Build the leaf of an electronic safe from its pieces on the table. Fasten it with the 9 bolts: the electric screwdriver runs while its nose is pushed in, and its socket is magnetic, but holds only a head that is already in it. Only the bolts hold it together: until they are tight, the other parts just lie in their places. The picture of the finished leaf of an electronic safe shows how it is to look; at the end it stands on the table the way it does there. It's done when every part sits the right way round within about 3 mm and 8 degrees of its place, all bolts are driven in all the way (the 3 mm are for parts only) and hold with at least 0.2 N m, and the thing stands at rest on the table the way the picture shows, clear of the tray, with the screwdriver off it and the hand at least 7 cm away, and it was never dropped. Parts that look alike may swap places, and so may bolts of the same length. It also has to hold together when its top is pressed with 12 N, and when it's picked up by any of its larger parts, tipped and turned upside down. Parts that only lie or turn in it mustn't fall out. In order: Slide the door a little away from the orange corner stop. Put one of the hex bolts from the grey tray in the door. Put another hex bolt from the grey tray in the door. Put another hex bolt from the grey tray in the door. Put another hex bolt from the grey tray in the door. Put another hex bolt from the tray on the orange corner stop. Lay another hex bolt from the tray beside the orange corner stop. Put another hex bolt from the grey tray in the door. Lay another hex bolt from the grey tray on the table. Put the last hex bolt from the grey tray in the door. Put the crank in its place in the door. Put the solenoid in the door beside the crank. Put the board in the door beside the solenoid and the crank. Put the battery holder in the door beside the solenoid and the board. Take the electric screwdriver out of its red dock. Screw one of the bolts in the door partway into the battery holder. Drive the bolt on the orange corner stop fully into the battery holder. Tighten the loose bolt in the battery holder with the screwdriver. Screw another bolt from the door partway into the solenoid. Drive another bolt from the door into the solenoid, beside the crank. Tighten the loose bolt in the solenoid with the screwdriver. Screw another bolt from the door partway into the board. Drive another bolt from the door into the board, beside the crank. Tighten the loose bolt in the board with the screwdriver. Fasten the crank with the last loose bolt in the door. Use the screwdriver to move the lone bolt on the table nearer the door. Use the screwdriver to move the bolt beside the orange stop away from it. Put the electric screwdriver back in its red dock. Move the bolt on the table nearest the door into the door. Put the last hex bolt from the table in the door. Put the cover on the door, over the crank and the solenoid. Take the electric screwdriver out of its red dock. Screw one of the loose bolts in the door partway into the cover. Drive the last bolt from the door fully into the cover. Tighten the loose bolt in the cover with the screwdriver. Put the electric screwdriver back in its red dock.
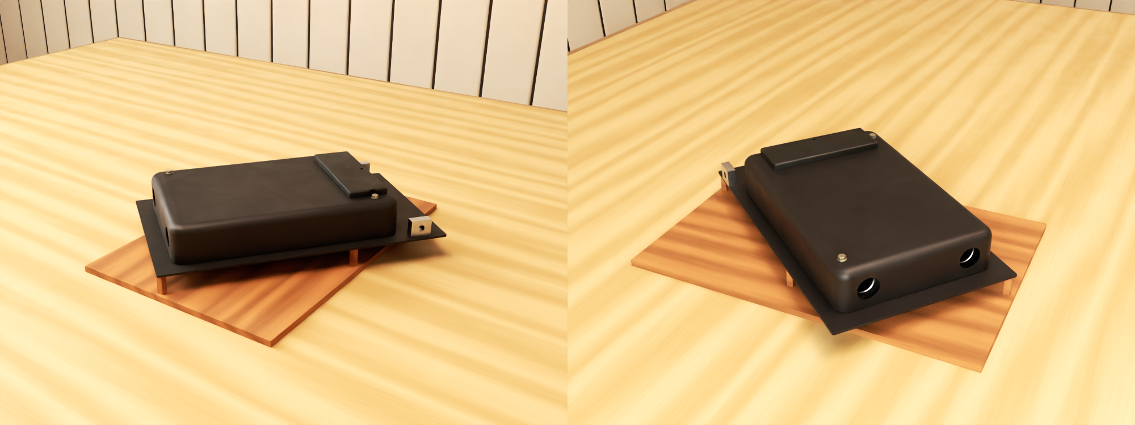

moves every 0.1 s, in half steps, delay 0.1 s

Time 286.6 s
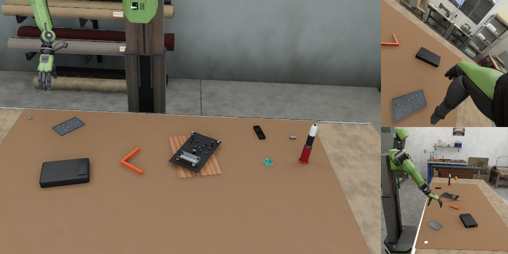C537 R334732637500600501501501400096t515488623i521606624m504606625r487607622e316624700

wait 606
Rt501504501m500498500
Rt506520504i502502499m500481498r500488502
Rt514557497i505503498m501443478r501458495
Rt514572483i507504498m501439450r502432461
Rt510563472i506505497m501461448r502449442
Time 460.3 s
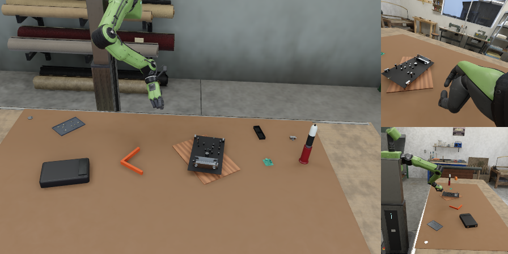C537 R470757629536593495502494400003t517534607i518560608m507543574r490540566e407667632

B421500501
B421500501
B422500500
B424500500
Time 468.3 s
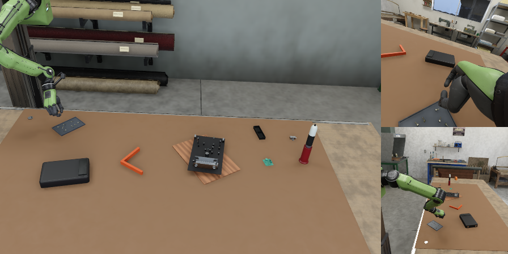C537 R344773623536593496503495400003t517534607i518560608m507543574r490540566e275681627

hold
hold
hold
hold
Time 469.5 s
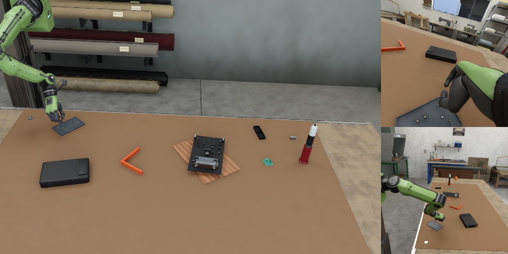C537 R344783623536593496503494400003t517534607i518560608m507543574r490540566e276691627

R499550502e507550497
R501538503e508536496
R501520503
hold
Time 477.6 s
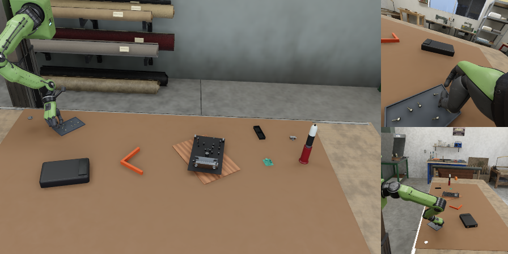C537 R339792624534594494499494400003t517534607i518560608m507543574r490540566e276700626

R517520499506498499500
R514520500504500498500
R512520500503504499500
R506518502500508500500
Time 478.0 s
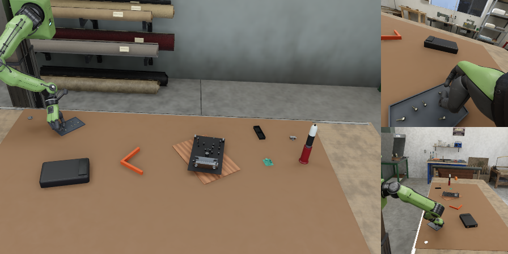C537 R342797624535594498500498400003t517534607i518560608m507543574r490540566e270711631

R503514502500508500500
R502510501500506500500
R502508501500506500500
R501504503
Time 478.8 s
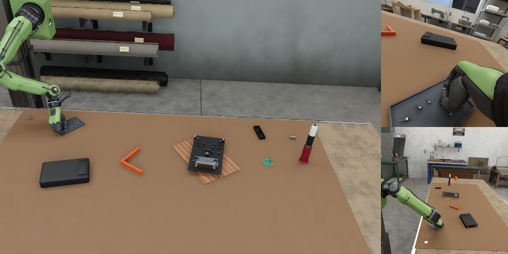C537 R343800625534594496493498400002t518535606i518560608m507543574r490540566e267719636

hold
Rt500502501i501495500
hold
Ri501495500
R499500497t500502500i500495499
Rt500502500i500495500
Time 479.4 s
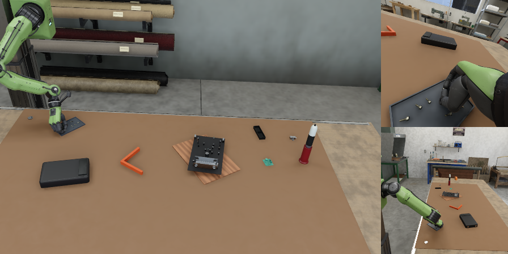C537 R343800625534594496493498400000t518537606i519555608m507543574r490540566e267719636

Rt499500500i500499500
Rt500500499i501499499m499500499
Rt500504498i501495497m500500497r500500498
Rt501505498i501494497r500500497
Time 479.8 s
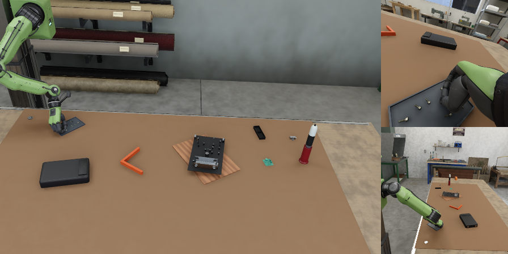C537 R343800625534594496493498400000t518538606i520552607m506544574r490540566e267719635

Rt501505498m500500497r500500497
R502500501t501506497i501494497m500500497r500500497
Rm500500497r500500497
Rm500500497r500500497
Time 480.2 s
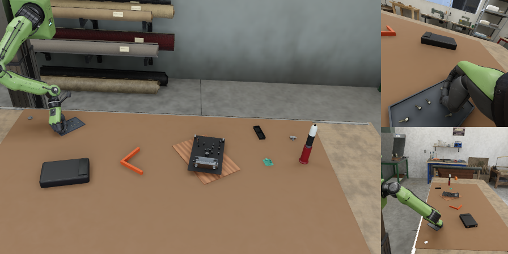C537 R343800625534594496493498400000t518538606i519551608m506544570r490541562e267719635

Rm500500497r500501497
Rm500500497r500501497
Rm500500497
Rm500500497r500501498
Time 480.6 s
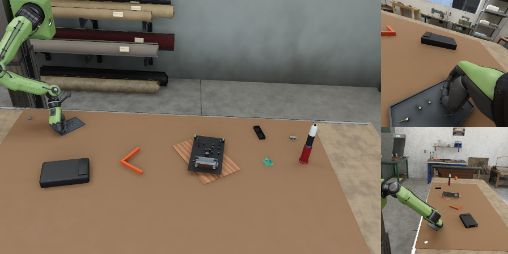C537 R343800625534594496493498400000t518538606i519551608m507544565r490542557e267719636

R500496500m500501498
R500492500498500499500t500506497r500501499
R501486498m500501499
R501482498497500498500
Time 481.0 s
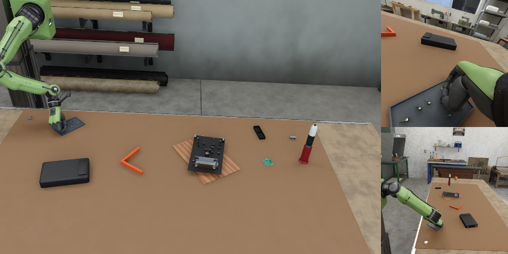C537 R343799625535594495493498400000t518538606i519551608m507545563r490543556e268717634

R499478497497500498500
R499472497495500497500
R500464500495498497500
R501464503495498497500
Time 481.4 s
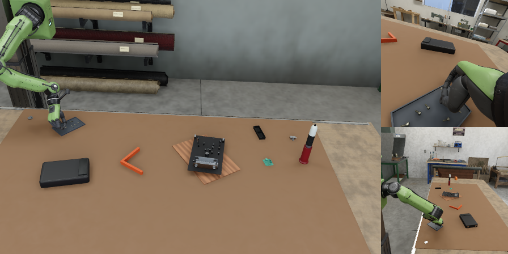C537 R343794624536593493493495400000t518538606i519551608m507545563r490543556e270712632

R501478503497498498500
hold
hold
hold
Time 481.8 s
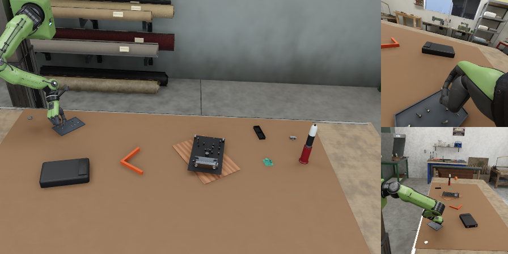C537 R343790624538592491494493400000t518538606i519551608m507545563r490543556e274705628

hold
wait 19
R500498500
R500488500e500490500
R501472503e500474500
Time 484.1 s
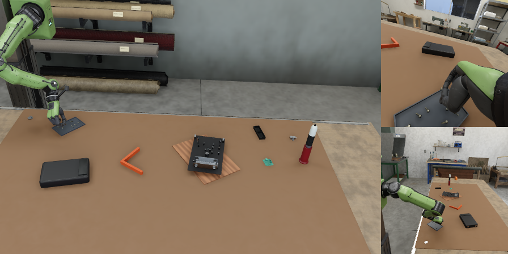C537 R343790624538592491494493400000t518538606i519551608m507545563r490543556e274705628

R501454503e499458502
R500444500e500446500
R498442499e497442501
R498446499e495446504
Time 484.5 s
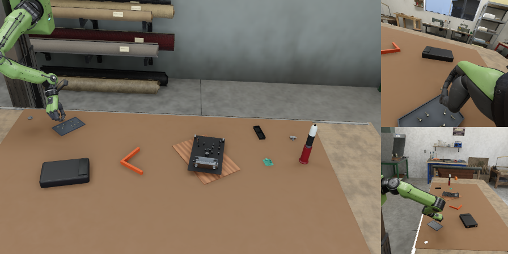C537 R343781625538592491494492400000t518538606i519551608m507545563r490543556e274698628

R501456498e492458504
R501472498e492474504
hold
Ri501494496
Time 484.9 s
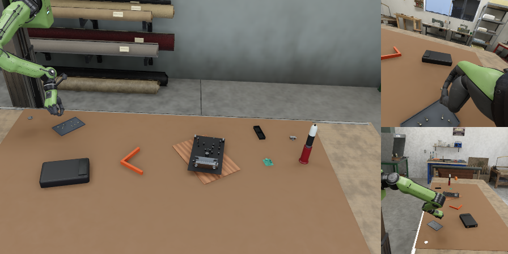C537 R343773624538592491494493400000t518538606i519551608m507545563r490543556e274688628

hold
hold
hold
hold
R500494500
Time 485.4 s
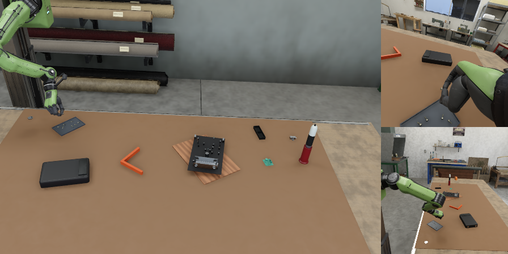C537 R343773624538592491494493400000t517538606i519551608m507545563r490543556e274689628

R500484500e500484500
R500468500e496470502
R500452500e496454502
R499442502e500444500
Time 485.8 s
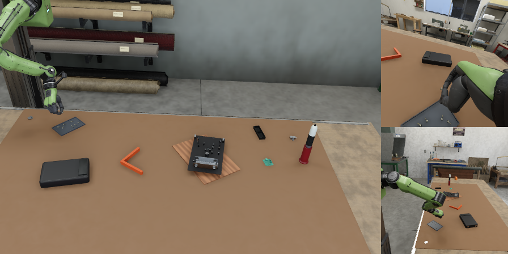C537 R343769624538592491494493400000t518538606i519551608m507545563r490543556e274683628

R500442500e499442502
R500448500e496450502
R501460498e492462504
R500476500
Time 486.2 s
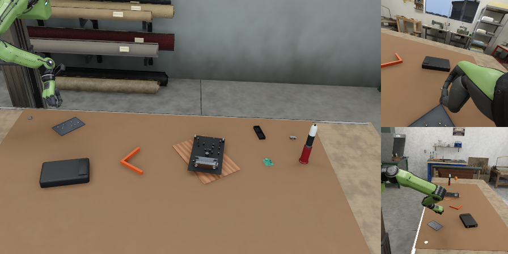C537 R343759625538592491494492400000t518538606i519551608m507545563r490543556e275674628

hold
hold
hold
R500500500
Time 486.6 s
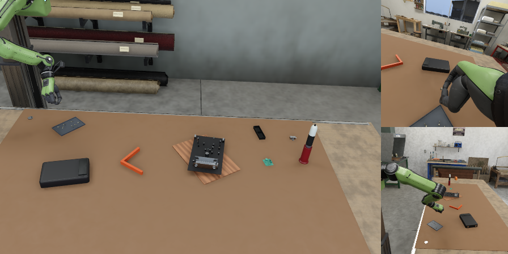C537 R343756624538592491494493400000t518538606i519551608m507545563r490543556e274671628

hold
hold
B501500500
B505500500
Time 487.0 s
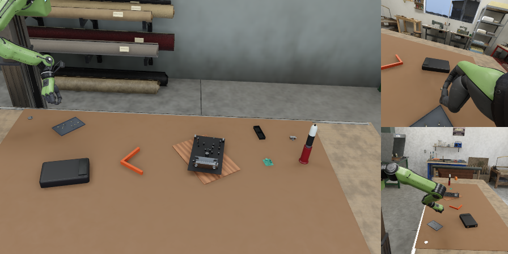C537 R343756625538592491494493400000t518538606i519551608m507545563r490543556e274671628

B510500500
B517500500
B522500500
B528500500
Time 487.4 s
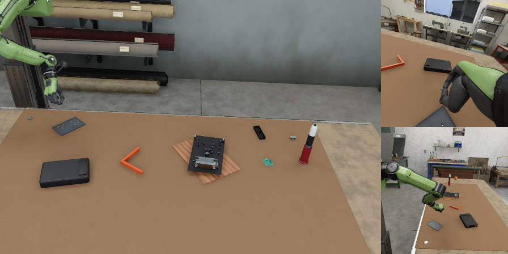C537 R348756625538592491494493400000t518538606i519551608m507545563r490543556e278671628

B533500500
B538500500
B543500500
B548500500
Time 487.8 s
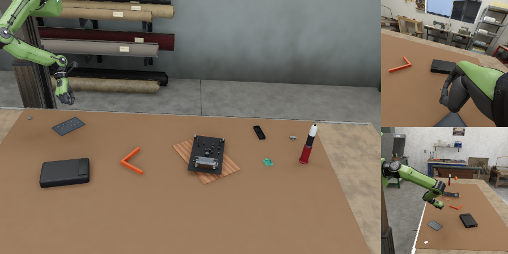C537 R362756625538592491494493400000t518538606i519551608m507545563r490543556e291671629

B553500500
B557500500
B561500500
B564500500
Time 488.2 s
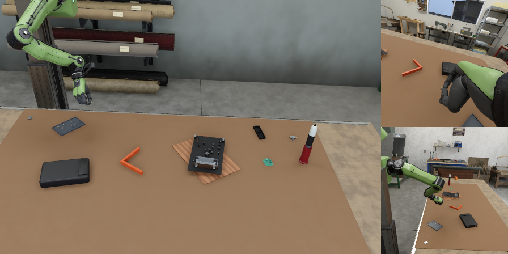C537 R388756627538592491494493400000t518538606i519551608m507545563r490543556e319671630

B567500500
B570500499
B573500499
B575500500
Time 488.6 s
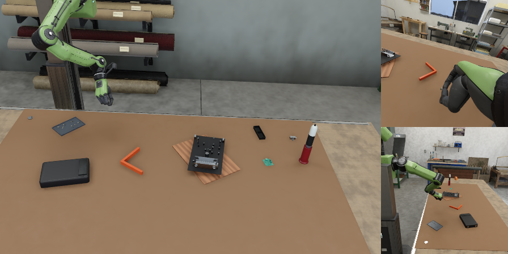C537 R416756628538592491494493400000t518538606i519551608m507545563r490543556e347671631

B576500500
B577500500
B578500500
B578500500
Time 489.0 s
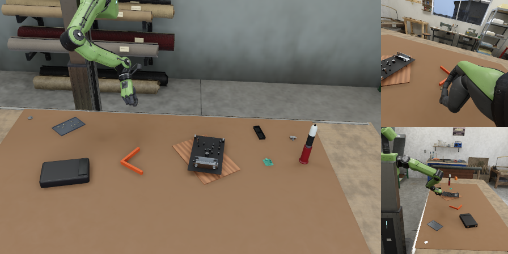C537 R444756629538592491494493400000t518538606i519551608m507545563r490543556e371671633

B578500500
B578500500
B577500500
B576500500
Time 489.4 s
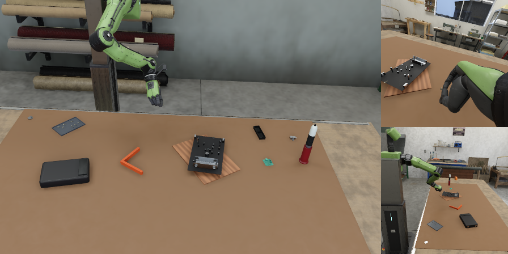C537 R480756631538592491494493400000t518538606i519551608m507545563r490543556e411671634

B574500500
B571500500
B569500500
B566500500
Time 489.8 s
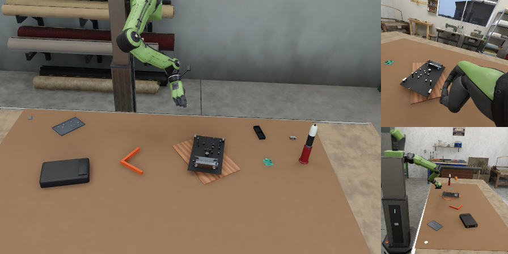C537 R507756632538592491494493400000t518538606i519551608m507545563r490543556e434671636

B562500499
B558500499
B555500500
B551500500
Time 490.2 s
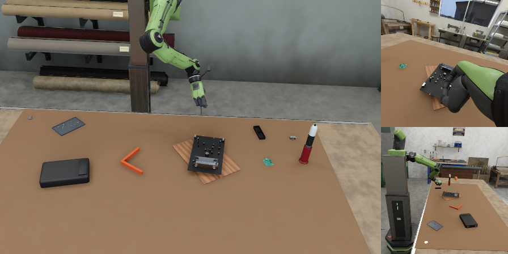C537 R532756633538592491494493400000t518538606i519551608m507545563r490543556e460671637

B546500500
B541500500
B535500500
B530500500
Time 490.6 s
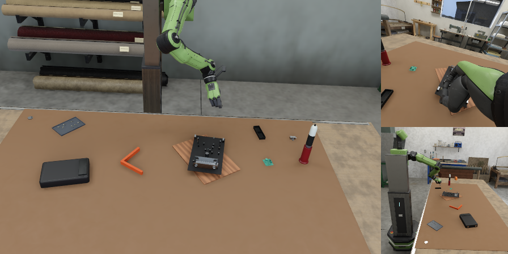C537 R551756634538592491494493400000t518538606i519551608m507545563r490543556e479671638

B525500500
B520500500
B514500500
B508500500
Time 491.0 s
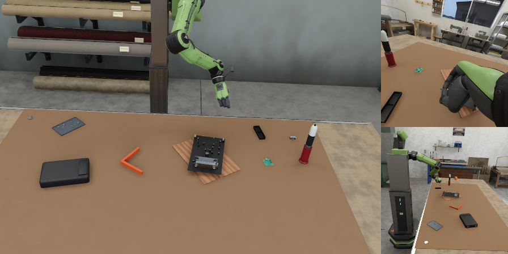C537 R560756635538592491494493400000t518538606i519551608m507545563r490543556e490671638

hold
hold
hold
hold
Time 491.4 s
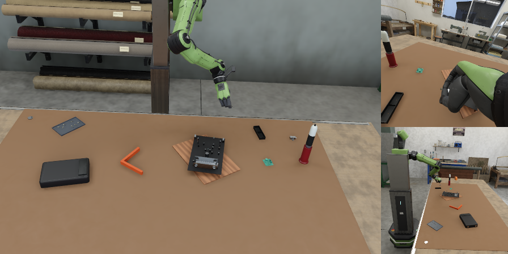C537 R561756635538592491494493400000t518538606i519551608m507545563r490543556e492671638

hold
hold
hold
hold
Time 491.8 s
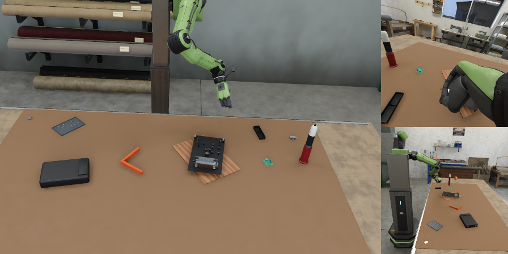C537 R561756635538592491494493400000t518538606i519551608m507545563r490543556e492671638

hold
hold
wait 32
R501508498501492503500
R503524492503480509500
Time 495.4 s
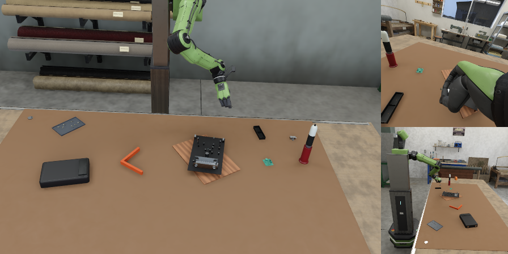C537 R561756635537592492496493400000t518538606i519551608m507545563r490543556e492671638

R502536487505470515500
R499540487505466518500
R498538489505466515500
R494534491505466515500
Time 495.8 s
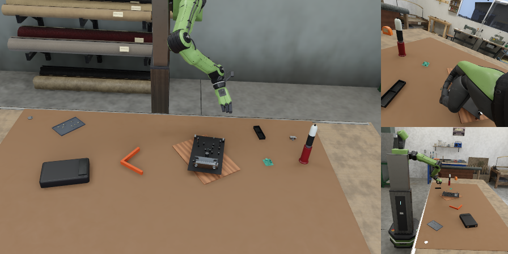C537 R561764633529596501516497401000t517538606i519551608m507545563r490543556e492670638

R492532490505464515500
R492530487503464514500
R490528486504464512500
R485528486504464512500
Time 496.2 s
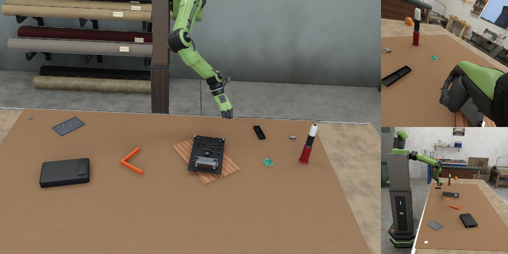C537 R559771631516598511543503410000t517538606i519551608m507545563r490543556e492669638

R484526485503464509500
R483524486503464509500
R481518485502464508500
R479516484502464508500
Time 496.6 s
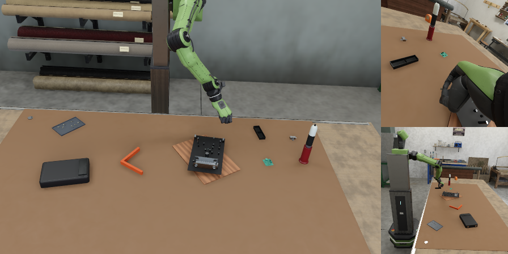C537 R555776628507599516562508422000t517538606i519551608m507545563r490543556e491668638

R478514483503462507500t500506498
R475510484503462507500
R474506485501464506500
R473504487502464504500
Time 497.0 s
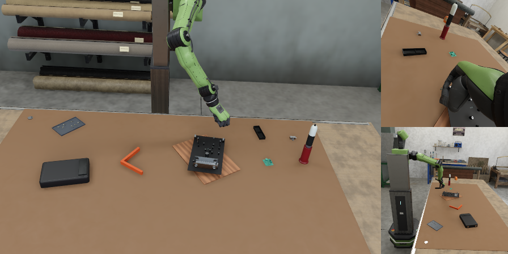C537 R550778625497598518580513442000t517539606i519551608m507545563r490543556e491667637

R471504486502462504500t500505497
R468500484502462501500
R468498484500462500500
R467494485501462498500
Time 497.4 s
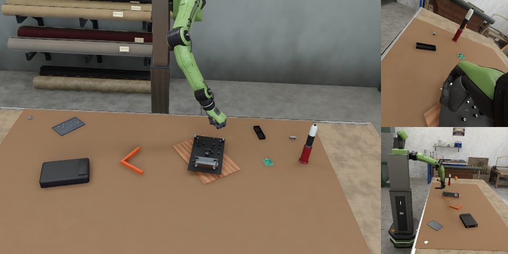C537 R543779622490598517594515469000t517538606i519551608m507545563r490543556e491666637

R465494484501462498500
R464494481499464497500
R468504484492470495500
R476524489483482489500
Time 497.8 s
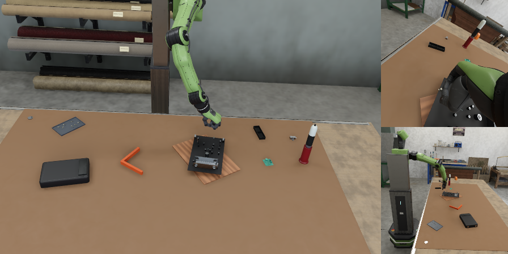C537 R536778618488598514599513491000t517538606i519551608m507545563r490543556e490666637

R487538498480494487500
R494542506482504491500
R498532506487506494500
R501516506
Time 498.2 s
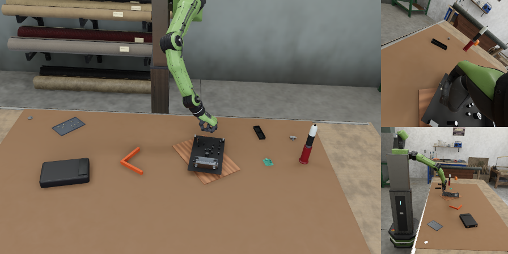C537 R534786618496600501600505493000t517538606i519551608m507545563r490543556e482677643

hold
hold
R500500500
hold
hold
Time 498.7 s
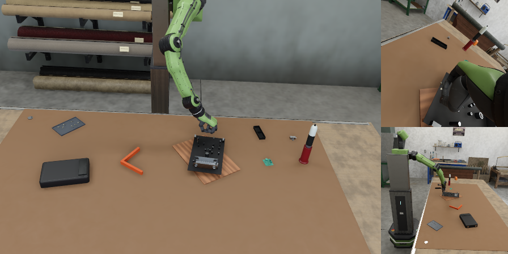C537 R534787618496600500600504493000t517538606i519551608m507545563r490543556e482677643

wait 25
R499502502
R494508501498502499500
R492516502497504498500
R489520502495504497500
R491520503495502497500
